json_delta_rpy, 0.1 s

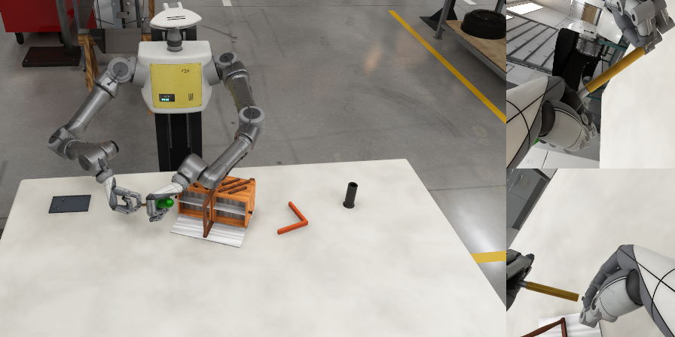R 718 -153 151, 16 94 -30, 63 -33 -71, 0, tips 19 44 123, 20 56 124, 7 47 75, -11 45 67. L 849 -95 177, 64 -15 -75, -18 92 -34, 0, tips 23 -65 115, 22 -42 71, 6 -40 72, -11 -39 64. Base. Camera 2077 -5 1333, -78 15 -60, 15 99 5

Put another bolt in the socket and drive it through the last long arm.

{"right": {"position": {"x": -0.2, "y": 0.1, "z": -0.5}, "rotation": {"roll": 0.4, "pitch": -0.9, "yaw": -0.3}}}
